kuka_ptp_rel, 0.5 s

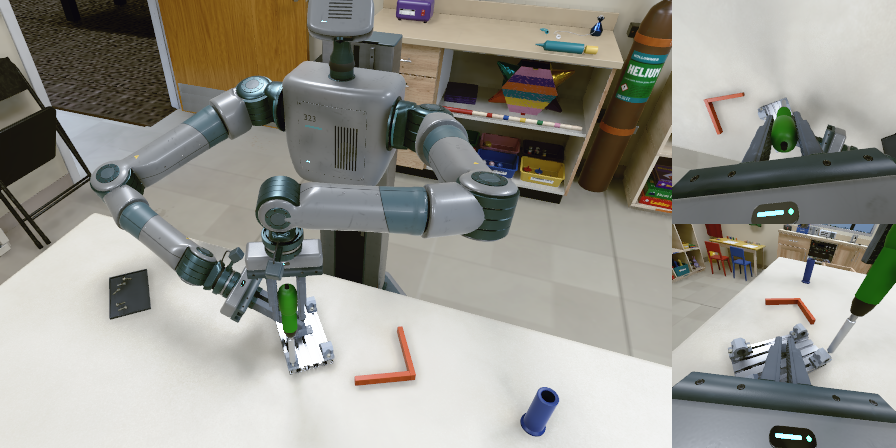R joints 72 36 -92 106 -61 30 -55, 527 69 61, -10 88 -46, 99 11 1, 10. L joints 101 26 -90 94 -80 94 -86, 618 97 202, 0 0 -100, 43 -90 0, 36. Torso joints 601. Base. Camera 1135 379 889, -73 -27 -63, -35 94 1

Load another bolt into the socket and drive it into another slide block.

R: PTP_REL {A1 -0.03, A2 -0.03, A3 0.05, A4 -0.10, A5 0.07, A6 0.08, A7 -0.06}
R: GRIP(9.8)
L: PTP_REL {A1 0.03, A2 -0.12, A3 0.04, A4 -0.27, A5 0.05, A6 0.09, A7 -0.14}
L: GRIP(26.5)
